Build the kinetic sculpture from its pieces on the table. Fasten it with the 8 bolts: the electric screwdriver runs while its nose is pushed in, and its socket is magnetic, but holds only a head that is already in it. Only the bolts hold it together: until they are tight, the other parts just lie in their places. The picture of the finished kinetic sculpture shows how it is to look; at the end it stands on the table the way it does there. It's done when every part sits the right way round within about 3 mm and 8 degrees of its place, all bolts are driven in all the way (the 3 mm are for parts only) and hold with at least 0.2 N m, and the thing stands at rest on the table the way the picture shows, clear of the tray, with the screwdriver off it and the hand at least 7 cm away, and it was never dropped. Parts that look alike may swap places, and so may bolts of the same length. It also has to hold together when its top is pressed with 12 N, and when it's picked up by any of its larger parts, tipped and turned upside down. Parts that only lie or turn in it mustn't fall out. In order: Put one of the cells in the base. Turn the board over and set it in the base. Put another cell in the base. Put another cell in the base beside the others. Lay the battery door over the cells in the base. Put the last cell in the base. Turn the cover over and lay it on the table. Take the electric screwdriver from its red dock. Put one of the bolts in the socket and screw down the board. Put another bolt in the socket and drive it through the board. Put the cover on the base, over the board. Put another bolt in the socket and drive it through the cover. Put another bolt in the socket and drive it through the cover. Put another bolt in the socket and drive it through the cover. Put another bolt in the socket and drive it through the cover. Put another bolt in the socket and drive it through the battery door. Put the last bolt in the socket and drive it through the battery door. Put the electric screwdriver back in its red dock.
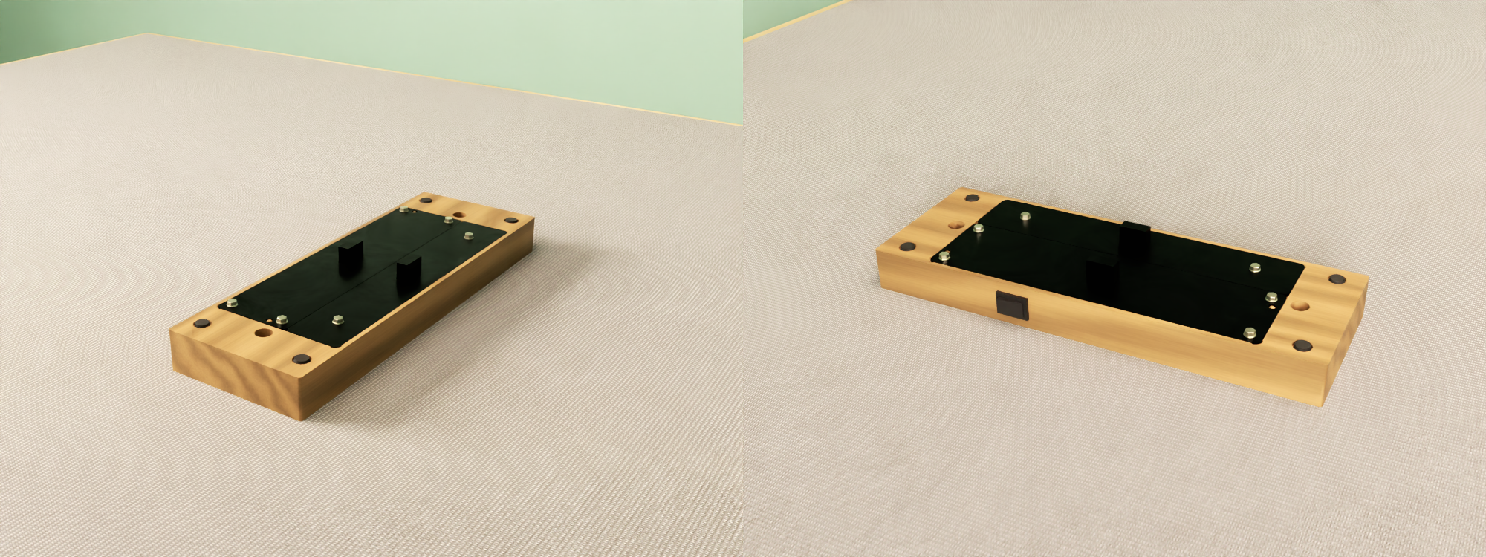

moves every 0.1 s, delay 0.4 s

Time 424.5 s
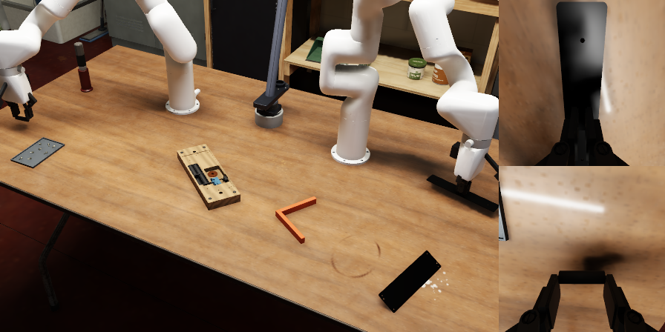C536 R306750669500600500406500535048e396637693 L654754570500600500430500429007e592624617

R554499476499507499500
R552500476499508499500
R550500473499508499500
R549500473499507498500
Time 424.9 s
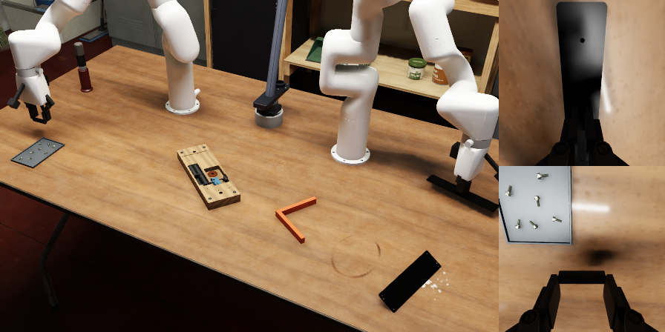C536 R325746659500600498410501544048e409630694 L654754570500600500430500429007e592624617

R549499476499507499500
R549499478499507499500
R549498476499507499500
R549498476499507499500
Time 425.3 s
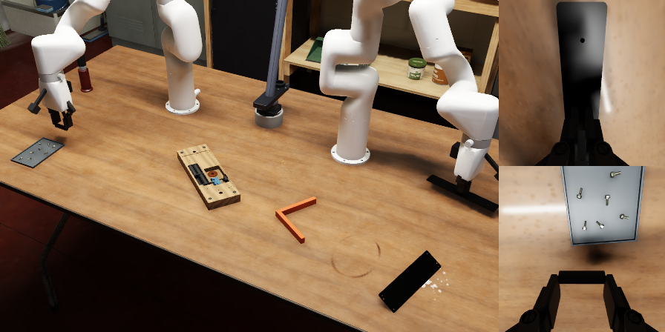C536 R347746648501600497416503553048e420626696 L654754570500600500430500429007e592624617

R549499475499507498500
R551500474499507498500
R549500475499508499500
R549499476498508499500
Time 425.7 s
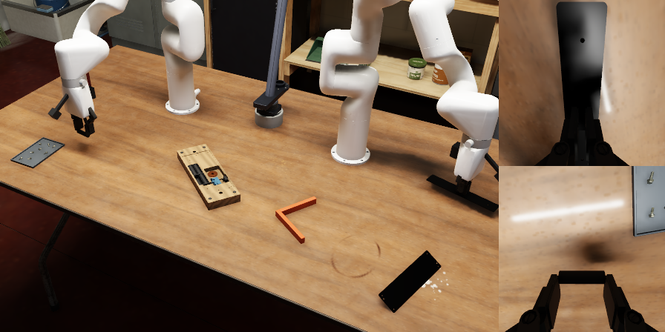C536 R368745637502600495422504562048e429624699 L654754570500600500430500429007e592624617

R549499477499507499500
R550498476499507498500
R548499476499507498500
R548500474499507498500
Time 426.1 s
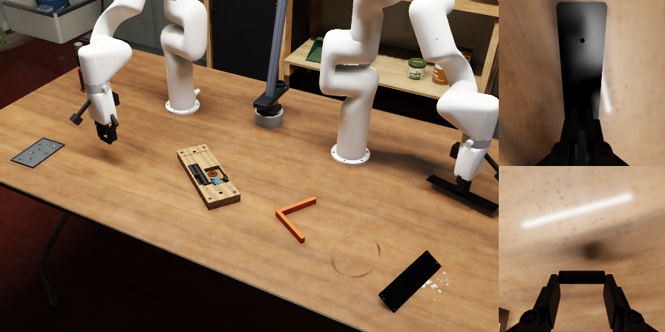C536 R389745626503600494429507570048e435623701 L654754570500600500430500429007e592624617

R548501472499507499500
R546499473499507499500
R548497473499507499500
R548498474499507498500
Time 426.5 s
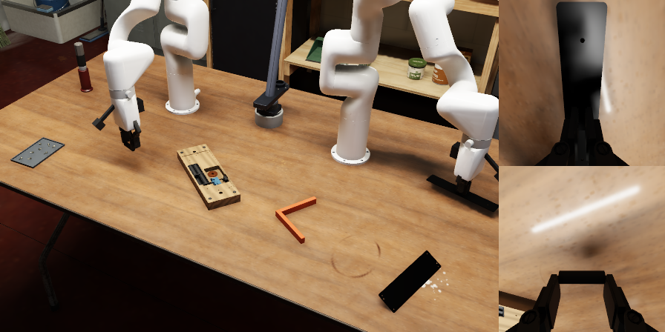C536 R409745616504600492438509578048e438623700 L654754570500600500430500429007e592624617

R548500475499507498500
R549502474499507498500
R550503474499507499500
R546506475499506499500
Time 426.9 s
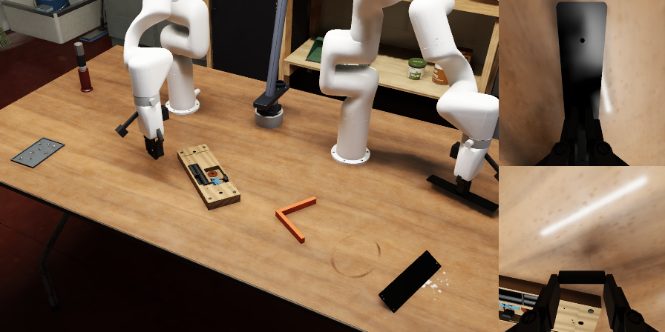C536 R430744604505599490447511584048e437624695 L654754570500600500430500429007e592624617

R543508477e494511470
R530511484499501500500
R517514491
R506512497
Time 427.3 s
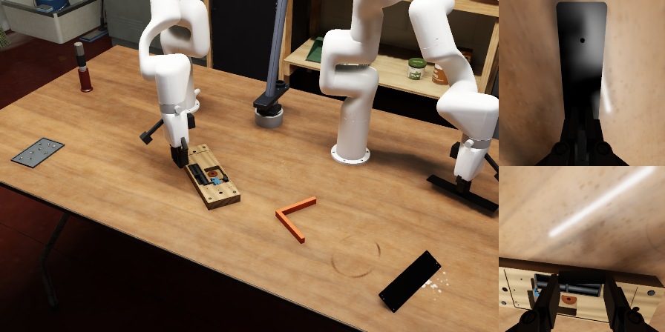C536 R450745593506599489456513589048e435626686 L654754570500600500430500429007e592624617

hold
hold
R500500500
hold
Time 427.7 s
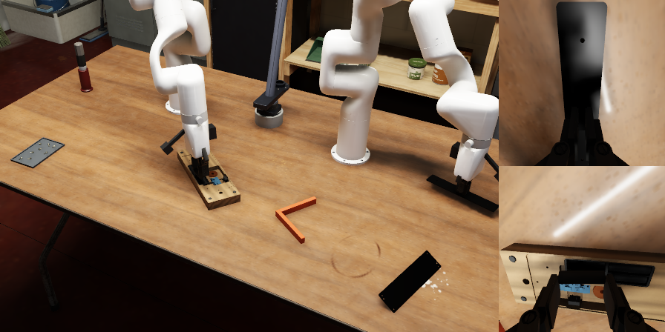C536 R464749586506599488458513590048e433630675 L654754570500600500430500429007e592624617

hold
hold
hold
hold
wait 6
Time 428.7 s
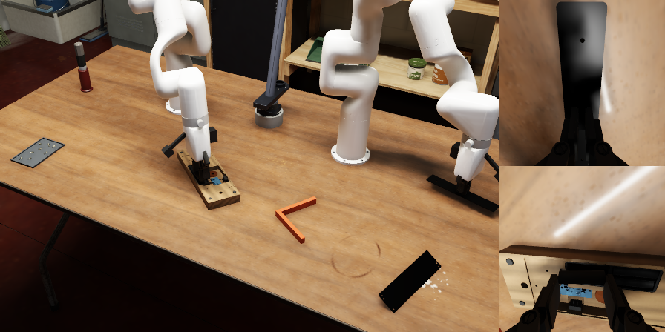C536 R464751586506599488458514590048e433631674 L654754570500600500430500429007e592624617

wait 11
R499502501
R499505502
R499506503501501500500
R499504504
R499502503502500502500
R499503502505500503500
R500503499508500504500
R499504499509500504500
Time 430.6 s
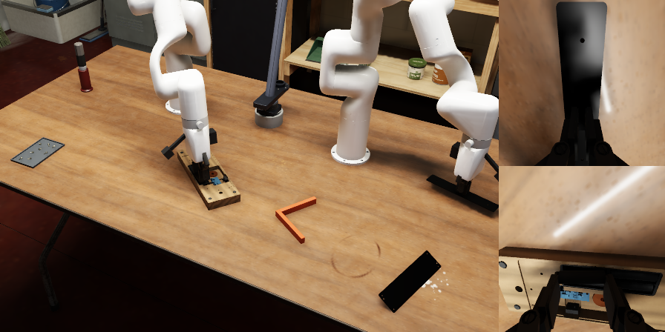C536 R464753587506599488459513590048e433631673 L654754570500600500430500429007e592624617

R500504499506500503500
R500504499503500501500
R500503499
hold
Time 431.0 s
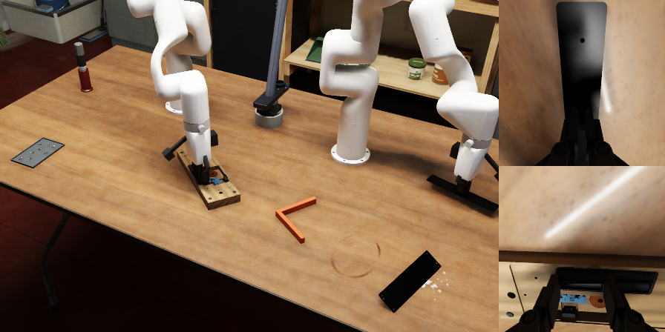C536 R463754587502600496459504591048e433632671 L654754570500600500430500429007e592624617

hold
hold
hold
hold
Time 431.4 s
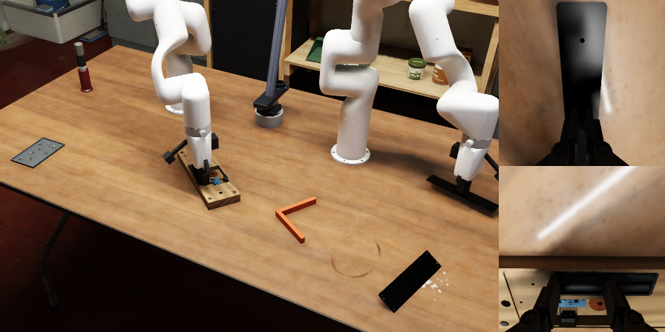C536 R463755587500600501458500591048e433634668 L654754570500600500430500429007e592624617

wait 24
R500500500500500500514 L499496500
R500500500500500500510 L499490501
L496479501500500501500
L490467501500501501500
L482459501
L470461503501502500500e494512567
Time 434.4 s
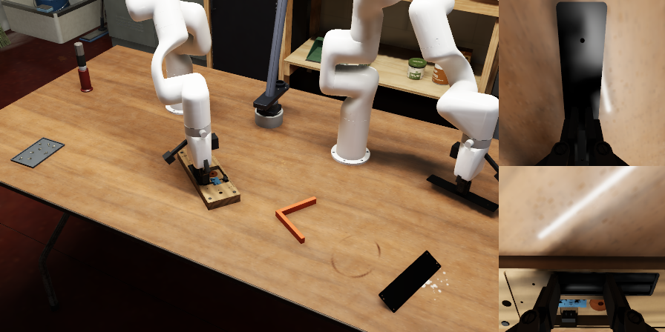C536 R463755587500600500459500591048e433634668 L654754570500600500430500429007e592624618

R500497501 L459467505501503501500
R500491501 L451473506501503501500
R496483503 L447480506502503501500
R490475508 L444486507502503501500
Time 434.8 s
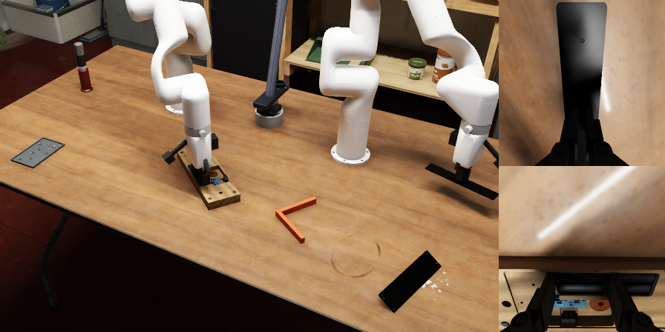C536 R463755587500600500459500591058e433634668 L650741570500600499429499429007e594625641

R480470514500499501500 L442491508501504501500
R473473520500497500500 L442495508501504501500
R465480525501496500500 L443497507501503501500
R460483527501496500500 L442499506501503501500e511521521
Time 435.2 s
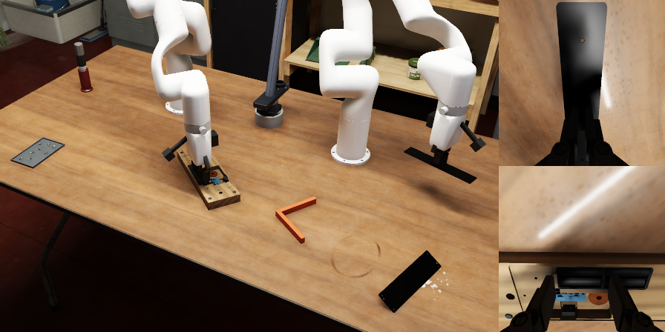C536 R463752587500600500459500591058e433633670 L631730572500600500426500432007e589633664

R458483528501496500500 L440500506501503502500
R457484528501496500500 L442502506501504502500
R461484528500496500500 L445502506501504502500
R460483529500496500500 L442502506501503502500
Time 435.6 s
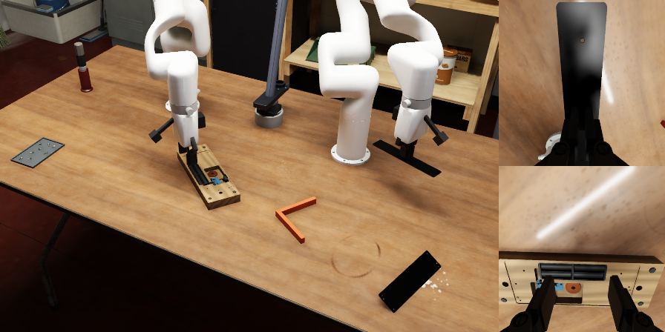C536 R452741595500600500456500590058e436626685 L608727576501600500423501436007e586643678

R458486530500496500500 L441499506501503502500
R457489530501496500500 L440499507501504501500
R458493528501496500500 L441498507500504502500
R461495526501497500500 L442498508501503502500
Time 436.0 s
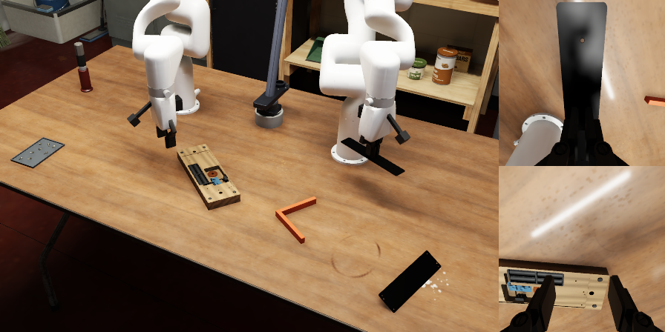C536 R435734607500600500450500587058e441623701 L584727578501600501420501440007e594649683

R468499522501498500500 L442498508501503502500
R481504513 L444498508501503502500
R489507507 L443499508500504502500
L442500507500504501500
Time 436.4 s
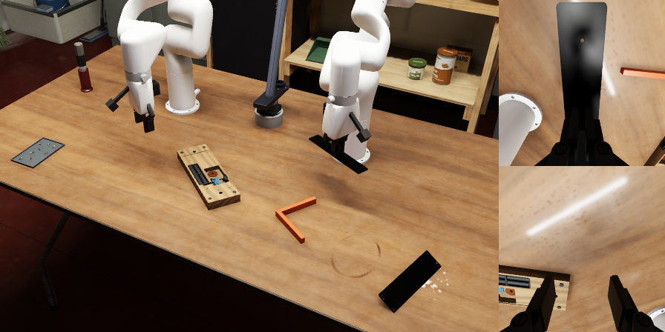C536 R417729620500600500445500583058e446624713 L560727581501600501418501443007e602645676

L441501507501504501500
L442500507501503502500
L443499507500503502500
R500500500 L443499508500503501500
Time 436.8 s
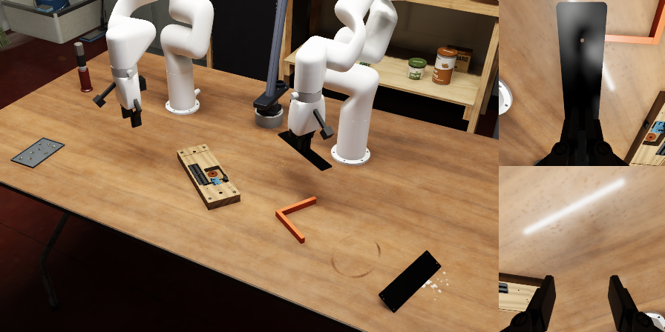C536 R408730627500600500443500582058e447624715 L536726584500600502415501447007e601635663

L442501508501504501500
L442504506501504501500
L442507505501503501500
L444511506500503501500
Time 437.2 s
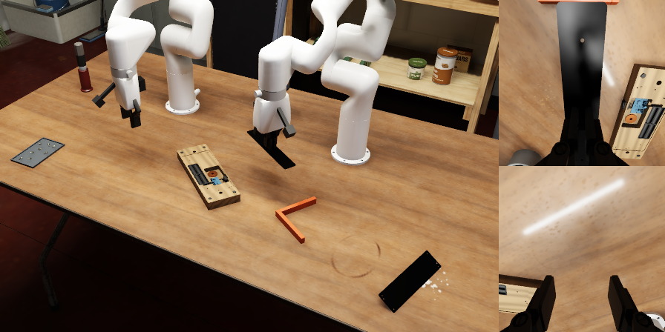C536 R407730627500600501443499582058e447624715 L512726587499600502413501451007e590626648

L445517507500503501500
L448523507500503501500
L456530505500502501500
L469539505
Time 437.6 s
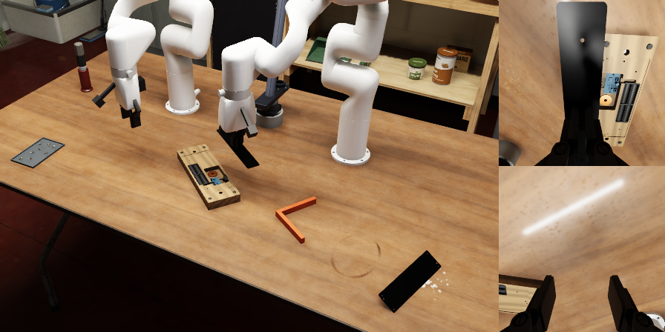C536 R407730627500600501443499582058e447624715 L488727590499600504411501455007e576623631

L483540503500501501500
L492532503
L497517501
L500507501
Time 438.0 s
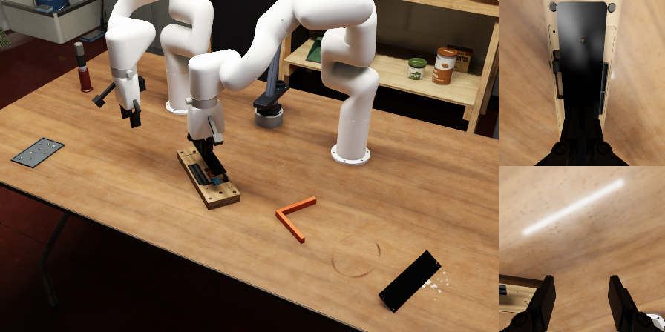C536 R407730627500600501443499582058e447624715 L467736592499600504409501459007e560628611

hold
hold
hold
hold
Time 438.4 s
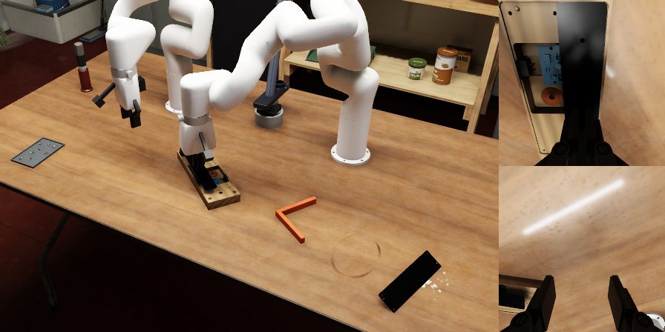C536 R407730627500600501443499582058e447624715 L462749594499600504408500460007e552634604

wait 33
L500502500
L500505500500500499500
L500507500501500498500
L499505499
L499503498
L499502498
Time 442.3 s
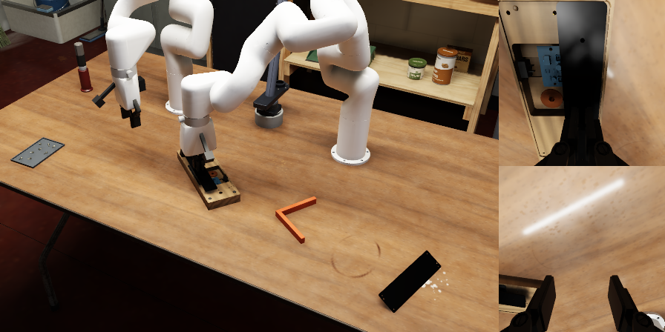C536 R407730627500600501443499582058e447624715 L462750594498600504409500460007e551634604

L500503499499500499500
L500504499497500498500
L499504500497500498500
L498502500
